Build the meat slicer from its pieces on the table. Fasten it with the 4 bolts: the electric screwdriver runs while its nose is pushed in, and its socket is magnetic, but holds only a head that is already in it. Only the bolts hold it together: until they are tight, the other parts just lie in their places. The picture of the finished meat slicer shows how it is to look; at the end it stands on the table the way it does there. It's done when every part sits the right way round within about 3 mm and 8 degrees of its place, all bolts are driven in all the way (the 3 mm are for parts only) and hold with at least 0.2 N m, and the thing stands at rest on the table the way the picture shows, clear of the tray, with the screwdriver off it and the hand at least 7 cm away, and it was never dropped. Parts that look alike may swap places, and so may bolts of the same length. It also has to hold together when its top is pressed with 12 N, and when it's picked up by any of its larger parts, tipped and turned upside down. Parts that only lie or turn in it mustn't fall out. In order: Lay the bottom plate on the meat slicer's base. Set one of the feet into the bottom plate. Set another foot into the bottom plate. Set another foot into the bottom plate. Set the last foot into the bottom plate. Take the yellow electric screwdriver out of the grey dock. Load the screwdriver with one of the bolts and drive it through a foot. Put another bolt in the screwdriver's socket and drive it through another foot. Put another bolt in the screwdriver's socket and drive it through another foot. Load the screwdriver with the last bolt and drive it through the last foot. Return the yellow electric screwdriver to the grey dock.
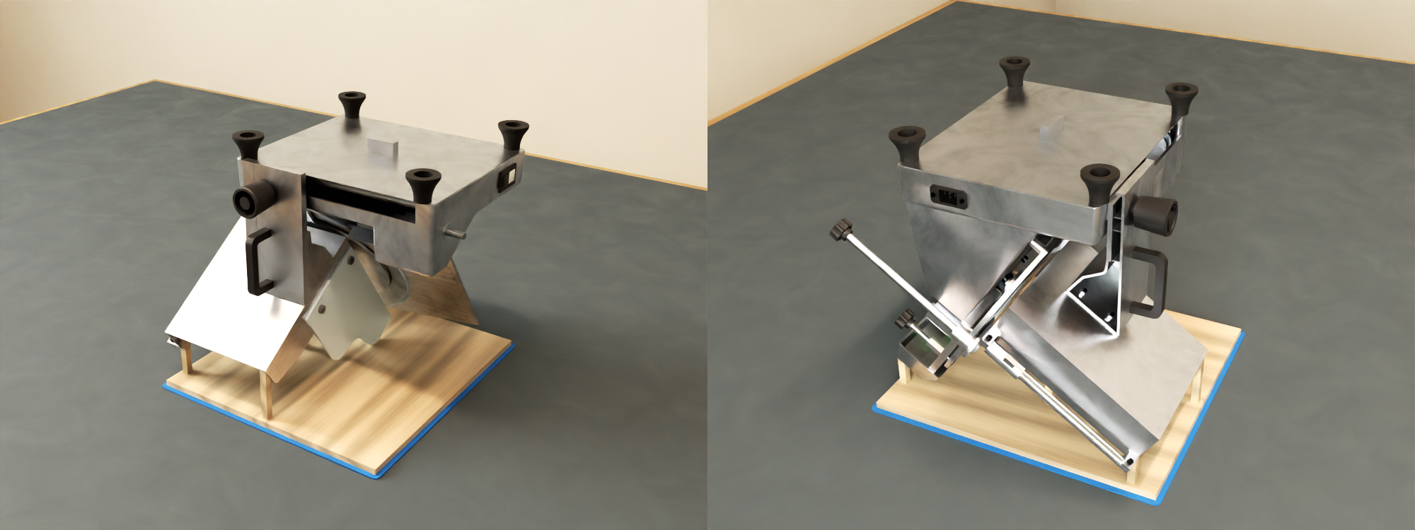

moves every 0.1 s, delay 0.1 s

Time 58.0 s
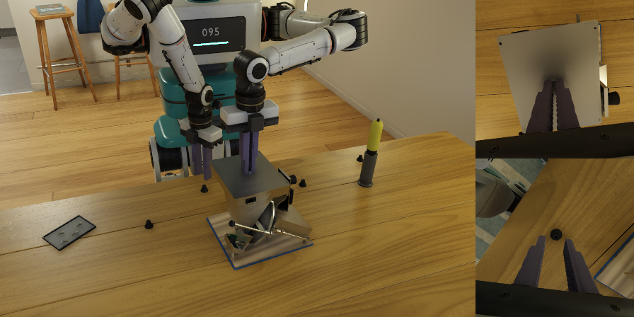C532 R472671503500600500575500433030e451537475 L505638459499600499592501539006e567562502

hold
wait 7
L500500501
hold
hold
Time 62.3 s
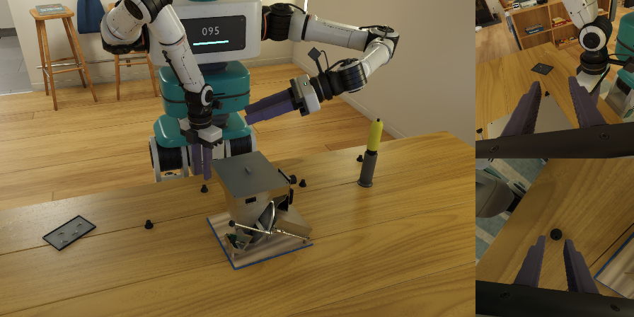C532 R472671503500600500575500433030e451537475 L504607479406534495495501600044e603582544

L501484509497482518500
L501487508497487513500
L500491506498492509500
L499495503
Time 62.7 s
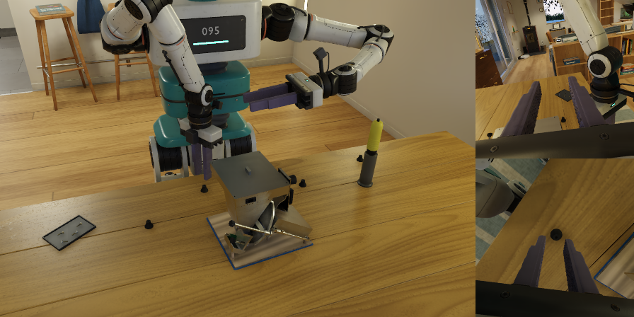C532 R472671503500600500575500433030e451537475 L504601483405510471471500596044e607586565

L499497502500499502500
hold
hold
hold
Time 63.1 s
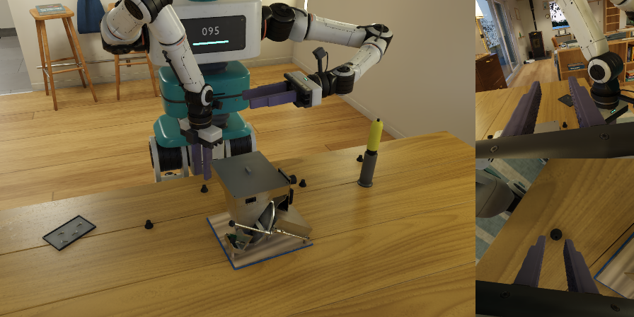C532 R472671503500600500575500433030e451538475 L504600483405507469469500595044e607586568

hold
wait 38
R500503500e497506496
R501506500e495511492
R501509499499501500500e496515490
